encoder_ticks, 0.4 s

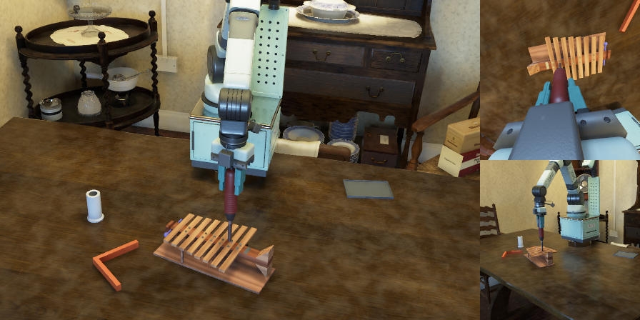R joints -25 31 -13 106 9 42 21, 457 86 245, 3 0 -100, -25 -97 0, 32. Camera 1684 339 1072, -84 -16 -51, -21 98 4
1768,2397,1900,3259,2147,2531,2290,32

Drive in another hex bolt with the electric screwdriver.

1760,2390,1901,3280,2147,2517,2297,0
